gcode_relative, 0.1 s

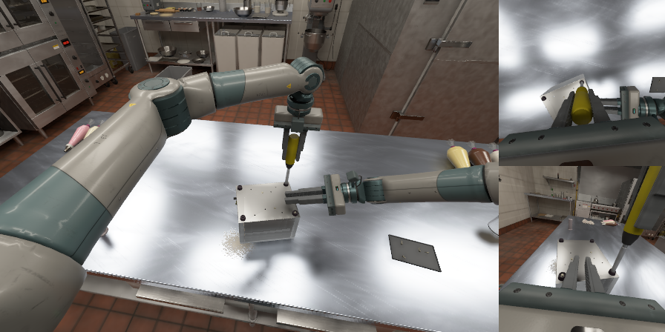R 597 -50 183, 0 95 -33, 100 -1 0, 15. L 682 -41 294, 0 0 -100, 0 -100 0, 32. Camera 138 11 754, 71 11 -69, 15 -99 0

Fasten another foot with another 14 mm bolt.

T1 G91 G1 X0.2 Y-12.4 Z1.4 A-0.7 B-1.6 C-1.0 S15.3
T2 G91 G1 X0.1 Y0.0 Z3.0 A0.0 B0.0 C0.0 S22.5
